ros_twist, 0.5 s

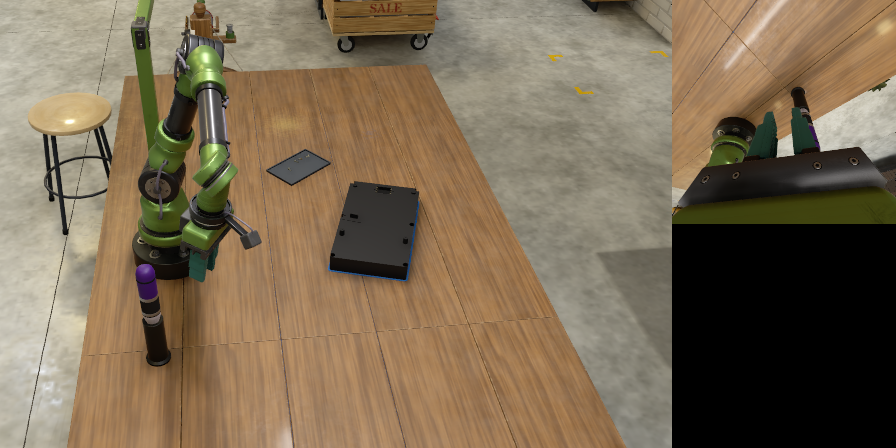R 82 -327 996, -17 11 -98, -50 -87 -1, 23. Camera 143 -1389 1902, 13 78 -61, 99 -14 3

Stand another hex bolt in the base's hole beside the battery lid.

twist: {linear: {x: 0.205, y: 0.104, z: -0.053}, angular: {x: -0.02, y: -0.07, z: 0.88}}
gripper: {position: 0.009}
